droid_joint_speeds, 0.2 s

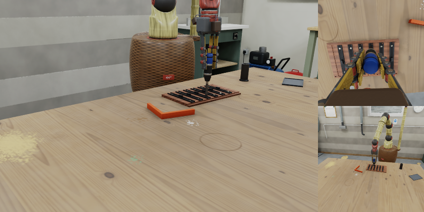R joints -8 14 33 94 2 37 -20, 583 79 153, 5 3 -100, 44 -90 0, 31. Torso joints 213. Base. Camera 1772 -334 389, -93 17 -32, 17 98 2

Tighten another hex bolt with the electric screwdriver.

[-0.13, -0.06, 0.02, 0.06, -0.31, -0.06, 0.37, 1.00, 0.000, 0.000, 0.000, 0.00]
